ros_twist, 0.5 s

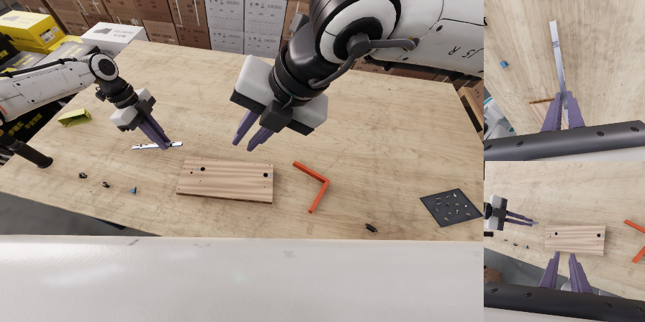R 377 -2 278, 16 34 -93, -19 -91 -37, 22. L 513 264 80, -14 -30 -94, 98 -19 -9, 12. Base. Camera 138 1 592, 52 1 -86, 1 -100 0

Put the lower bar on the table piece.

right_twist: {linear: {x: 0.012, y: 0.077, z: -0.195}, angular: {x: 0.65, y: -0.09, z: -0.30}}
right_gripper: {position: 0.022}
left_twist: {linear: {x: -0.078, y: -0.216, z: 0.053}, angular: {x: -0.12, y: 0.67, z: 1.10}}
left_gripper: {position: 0.009}
cmd_vel: {linear: {x: 0.000, y: 0.000}, angular: {z: 0.000}}
